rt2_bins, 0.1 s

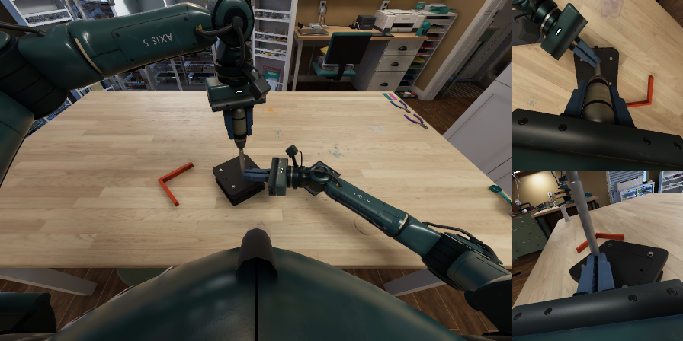R 463 29 858, 18 98 -13, 98 -18 0, 4. L 466 40 1012, 0 0 -100, -34 94 0, 33. Base. Head 0 48. Camera 108 0 1270, 67 0 -74, 0 -100 0

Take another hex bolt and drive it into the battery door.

0 128 128 128 128 128 128 255 128 128 129 128 128 128 255 128 128 128 128 128
